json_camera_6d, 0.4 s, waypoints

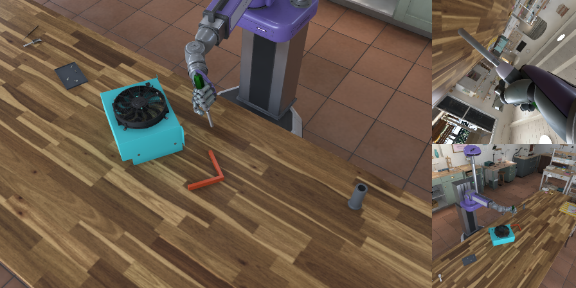R -68 -104 1426, -48 76 -44, 87 35 -34, 0, tips 35 65 102, 18 32 75, 5 29 74, -8 26 69, -18 29 64. Base. Camera 1344, 0 -63 -77
{"arm": {"position": [-0.068, -0.104, 1.426], "rotation": [0.104, 0.548, 0.830, 0.870, 0.355, -0.343], "gripper": 0.000, "thumb": [0.035, 0.065, 0.102], "index": [0.018, 0.032, 0.075], "middle": [0.005, 0.029, 0.074], "ring": [-0.008, 0.026, 0.069], "little": [-0.018, 0.029, 0.064]}, "base": [0.000, 0.000, 0.000]}

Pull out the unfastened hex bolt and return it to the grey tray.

{"arm": {"position": [0.084, -0.052, 1.393], "rotation": [0.065, 0.558, 0.828, 0.866, 0.381, -0.325], "gripper": 0.000, "thumb": [0.033, 0.067, 0.101], "index": [0.019, 0.032, 0.073], "middle": [0.005, 0.029, 0.073], "ring": [-0.009, 0.026, 0.068], "little": [-0.016, 0.030, 0.058]}, "base": [0.000, 0.000, 0.000]}
